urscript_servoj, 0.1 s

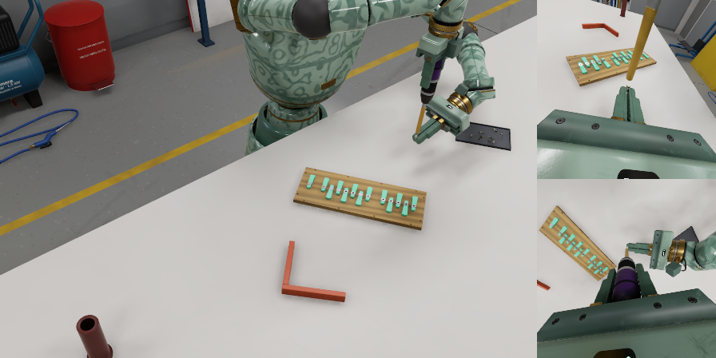R joints 125 15 -94 81 150 -117 96, 533 -45 1027, -2 0 -100, -15 99 0, 33. L joints 65 27 -62 86 130 -62 131, 532 -30 845, -9 -92 -38, -100 9 0, 2. Torso joints 214. Base. Camera 1151 -998 1704, -58 45 -68, 61 79 1
servoj([2.1880, 0.2617, -1.6473, 1.4125, 2.6203, -2.0374, 1.6835]) # right
rq_move(179) # right
servoj([1.1357, 0.4735, -1.0793, 1.4932, 2.2619, -1.0790, 2.2885]) # left
rq_move(251) # left
set_torso([0.214])
set_base([0.000, 0.000, 0.0000])

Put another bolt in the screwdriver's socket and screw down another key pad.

servoj([2.2170, 0.2555, -1.6868, 1.3975, 2.6356, -2.0034, 1.7927]) # right
rq_move(202) # right
rq_move(254) # left
set_base([0.000, 0.000, -0.0001])
